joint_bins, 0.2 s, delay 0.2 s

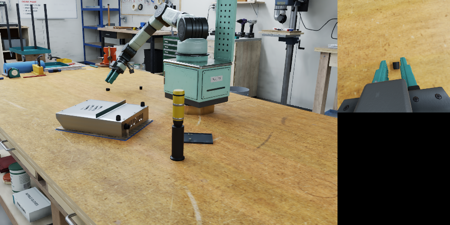R joints 112 76 36 75 9 40 -107, 130 -604 821, 65 0 -76, 0 -100 0, 28. Camera 1094 1133 1217, -61 -74 -29, -77 63 1

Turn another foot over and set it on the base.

127 132 128 124 128 130 127 77
